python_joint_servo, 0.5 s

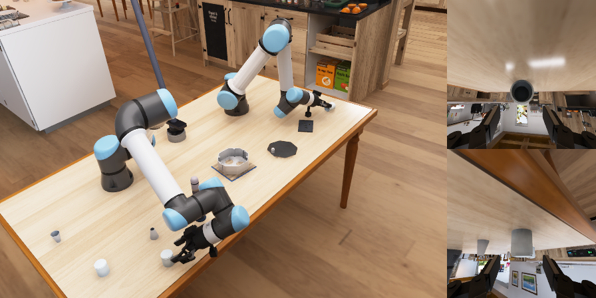R joints -9 45 74 76 128 -33, 638 -531 65, -63 -53 -57, 64 -77 1, 66. L joints -28 38 136 222 132 -148, 488 684 63, 17 85 -50, -98 19 -1, 66. Camera 1403 -985 1093, -59 56 -58, 72 69 -8
right.servo_j([-0.162, 0.790, 1.293, 1.329, 2.243, -0.584])
right.gripper.move(0.066)
left.servo_j([-0.495, 0.656, 2.380, 3.866, 2.304, -2.592])
left.gripper.move(0.066)

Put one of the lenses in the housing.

right.servo_j([-0.180, 0.786, 1.359, 1.402, 2.255, -0.602])
